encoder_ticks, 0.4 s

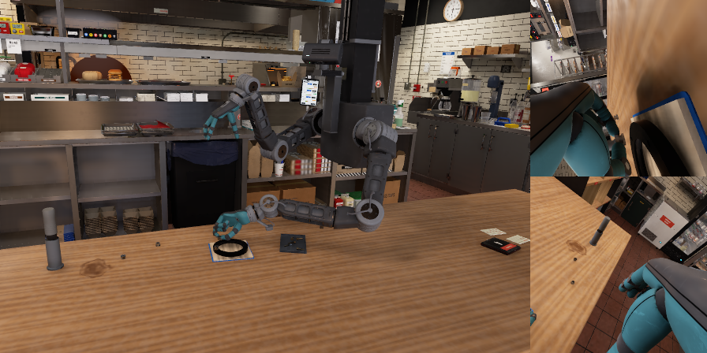R joints 63 -22 -16 84 -13 -115 19, 597 13 373, 0 0 -100, 100 -1 0, 96, tips 15 -12 123, 21 106 124, 4 106 125, -13 107 122. L joints 25 32 -41 95 -2 -35 -26, 667 191 34, 77 41 -48, -47 88 0, 3, tips 18 -34 106, 18 -60 107, 7 -45 63, -10 -43 56. Torso joints 280. Base. Camera 1023 1426 623, -38 -88 -27, -92 39 3
2766,1794,1863,2999,1900,741,2267,96,15,-12,123,21,106,124,4,106,125,-13,107,122,2329,2411,1580,3127,2030,1644,1751,3,18,-34,106,18,-60,107,7,-45,63,-10,-43,56,280,0,0,2048

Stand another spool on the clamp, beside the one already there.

2765,1794,1863,2999,1900,741,2267,96,15,-12,123,21,106,124,4,106,125,-13,107,122,2325,2412,1581,3129,2027,1645,1752,0,18,-39,104,19,-55,104,7,-45,63,-10,-42,56,280,0,0,2048
